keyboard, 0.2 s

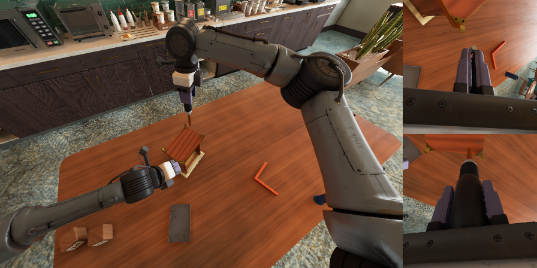R -45 308 388, -1 100 0, 28 0 96, 34. L -99 498 201, 42 72 56, 79 -59 17, 3. Base. Head -27 54. Camera 762, 0 81 59, 100 0 0

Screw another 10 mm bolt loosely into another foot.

R> x34 L> a2 r15 w35 i12 e8 j7 z3
